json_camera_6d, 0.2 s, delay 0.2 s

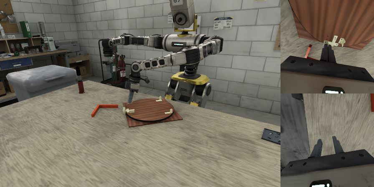R -228 -162 1261, 4 93 37, -32 36 -87, 35. L -62 42 999, -22 92 32, 20 36 -91, 0. Base. Camera 481, -4 -93 -37
{"right": {"position": [-0.228, -0.162, 1.261], "rotation": [0.946, 0.085, -0.313, -0.322, 0.363, -0.875], "gripper": 0.035}, "left": {"position": [-0.062, 0.042, 0.999], "rotation": [0.955, 0.139, 0.260, 0.196, 0.362, -0.911], "gripper": 0.000}, "base": [0.000, 0.000, 0.000]}

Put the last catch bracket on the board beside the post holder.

{"right": {"position": [-0.228, -0.162, 1.261], "rotation": [0.946, 0.085, -0.313, -0.322, 0.362, -0.875], "gripper": 0.035}, "left": {"position": [-0.059, 0.061, 1.003], "rotation": [0.957, 0.134, 0.257, 0.196, 0.356, -0.914], "gripper": 0.000}, "base": [0.000, 0.000, 0.000]}
